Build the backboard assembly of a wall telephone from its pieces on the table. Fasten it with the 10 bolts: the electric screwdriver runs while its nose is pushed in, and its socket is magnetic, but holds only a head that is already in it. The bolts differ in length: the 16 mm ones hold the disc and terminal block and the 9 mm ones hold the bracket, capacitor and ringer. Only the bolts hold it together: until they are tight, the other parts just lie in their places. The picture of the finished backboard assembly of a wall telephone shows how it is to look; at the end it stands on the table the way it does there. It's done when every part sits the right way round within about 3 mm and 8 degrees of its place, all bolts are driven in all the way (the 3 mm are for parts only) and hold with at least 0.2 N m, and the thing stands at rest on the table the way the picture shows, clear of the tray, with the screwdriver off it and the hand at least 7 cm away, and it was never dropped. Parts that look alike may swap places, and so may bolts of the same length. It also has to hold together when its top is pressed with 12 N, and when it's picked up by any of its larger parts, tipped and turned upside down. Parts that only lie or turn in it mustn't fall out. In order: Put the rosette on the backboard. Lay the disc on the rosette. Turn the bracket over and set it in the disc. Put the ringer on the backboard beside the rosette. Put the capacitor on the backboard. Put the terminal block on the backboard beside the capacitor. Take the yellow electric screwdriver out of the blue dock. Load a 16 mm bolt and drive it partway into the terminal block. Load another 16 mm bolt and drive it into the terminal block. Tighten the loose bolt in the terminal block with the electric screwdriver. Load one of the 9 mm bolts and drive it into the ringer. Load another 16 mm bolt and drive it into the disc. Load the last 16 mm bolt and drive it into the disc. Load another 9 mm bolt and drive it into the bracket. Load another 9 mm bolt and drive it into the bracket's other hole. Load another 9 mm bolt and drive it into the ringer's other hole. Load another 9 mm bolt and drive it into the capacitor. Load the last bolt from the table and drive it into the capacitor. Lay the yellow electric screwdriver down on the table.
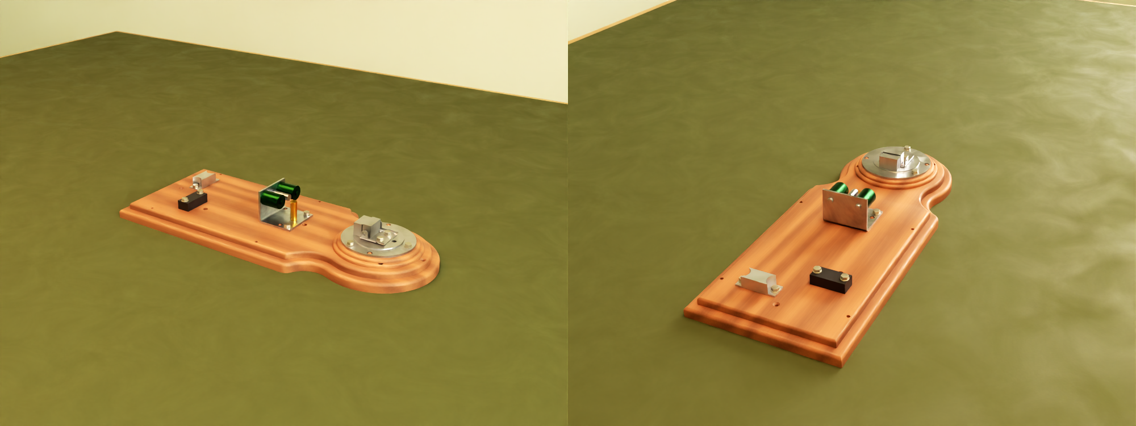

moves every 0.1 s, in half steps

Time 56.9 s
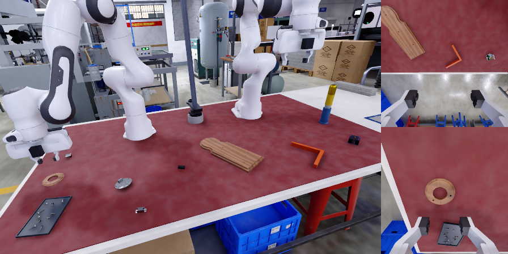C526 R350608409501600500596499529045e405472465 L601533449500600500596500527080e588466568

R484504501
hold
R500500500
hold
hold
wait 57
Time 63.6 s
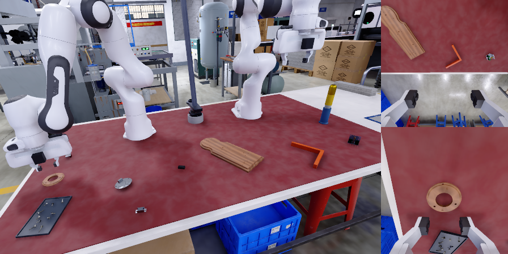C526 R348616408500600501588500547038e402476458 L601533449500600500596500527080e588466568

R504544496498472500500
R502526498498482500500
R500510498
hold
hold
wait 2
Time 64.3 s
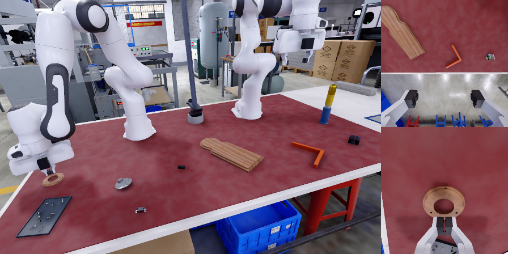C526 R349621408500600500583500556002e399480454 L601533449500600500596500527080e588466568

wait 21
R500502500
R500506500
R498514502
R498522502
R500528502500498500500
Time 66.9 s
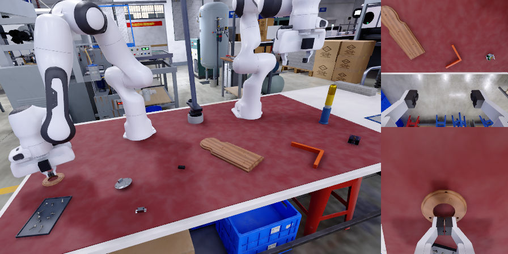C526 R348624408500600500583500556002e398482452 L601533449500600500596500527080e588466568

R500526500
R498520500
R498512500
R500508500
hold
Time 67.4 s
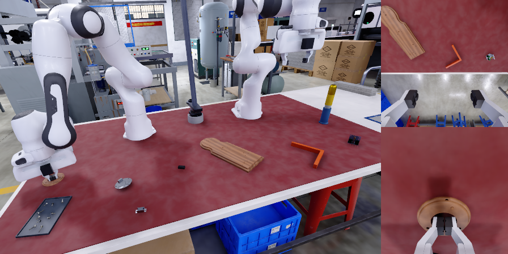C526 R348629408500600500582500557002e395485449 L601533449500600500596500527080e588466568

R498502500500500500538
R500500500
hold
hold
hold
hold
